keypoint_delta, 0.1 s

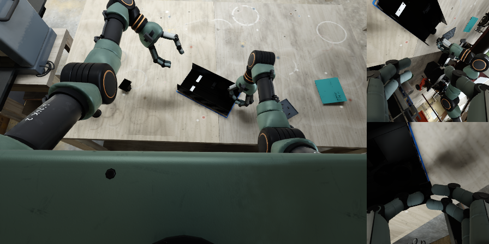R 249 739 386, -11 98 -17, 71 -4 -70, 6, tips 0 -14 130, 12 13 131, -12 4 129. L -35 551 480, 70 65 -30, 72 -64 27, 53, tips 0 36 145, 12 -35 146, -12 -34 146. Base. Camera 830, 0 93 36, 100 0 0

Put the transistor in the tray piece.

R502500500503500495494501504t500503498i500494497m500500500 L502500500503497501496502498t500500500i500500500m500499500 B509542501
